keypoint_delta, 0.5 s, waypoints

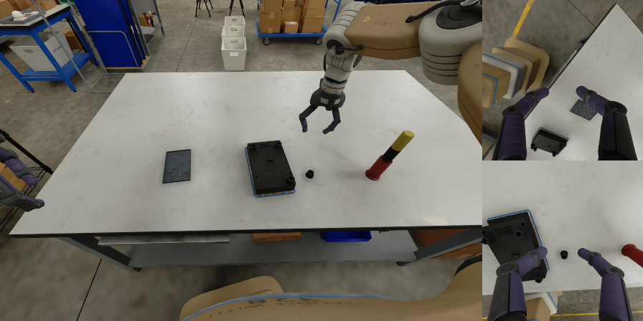R 247 434 494, -1 100 0, 99 1 -11, 50, tips 0 -33 146, 0 33 147. L -370 301 181, -1 100 -1, -65 0 76, 44, tips 0 30 146, 0 -30 146. Base. Head -15 50. Camera 578, 0 77 64, 100 0 0

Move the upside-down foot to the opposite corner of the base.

R498499498496500502505499501t500500500i500500500 L498500498500500500500500500t500501500i500500500 B485504600 E501500
